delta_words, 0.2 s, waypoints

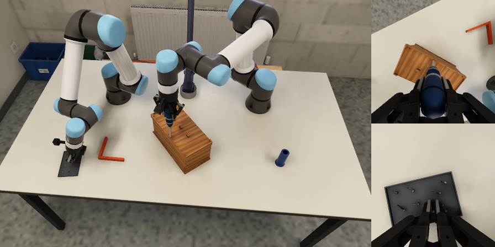R -554 1167 718, -34 94 5, 16 1 99, 7. L -65 873 754, -1 100 -1, -89 0 45, 34. Camera 1197, 0 78 63, 100 0 0

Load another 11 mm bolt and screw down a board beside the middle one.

R left 1 down 1 tipaway 0 open 2 L left 1 down 1 away 1 tipaway 0 close 10
